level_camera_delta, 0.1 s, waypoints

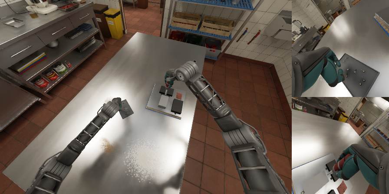R 152 517 420, 1 100 -5, -19 5 98, 27, tips 15 23 124, 24 65 125, 6 66 126, -10 43 55. L -194 684 329, 0 100 2, 15 2 -99, 2, tips 17 -34 107, 18 -59 108, 6 -44 74, -10 -40 66. Base. Head 1 58. Camera 1477, 0 85 52, 100 0 0

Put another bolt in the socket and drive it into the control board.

R500489500500500500486t503530489i498484495m499483494r500499500 L499500499500500500499t500500500i500500500m500500500r500500500 B500500500 E503501
